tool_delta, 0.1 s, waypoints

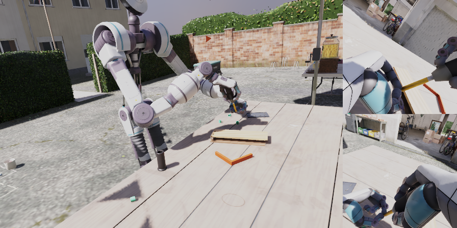R 333 369 1362, 23 93 29, 88 -7 -46, 25, tips 21 35 153, 33 80 153, 8 82 153. L 369 483 1390, -48 37 -79, -86 -2 51, 0, tips 22 -52 133, 28 -66 136, 9 -56 79. Base. Camera 1352, -3 31 95, 99 11 0

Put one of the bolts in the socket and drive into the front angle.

R500498495500500500485t502526492i499489497m500487494 L502500500500500500500t503497499i501506497m500500500 B500500500
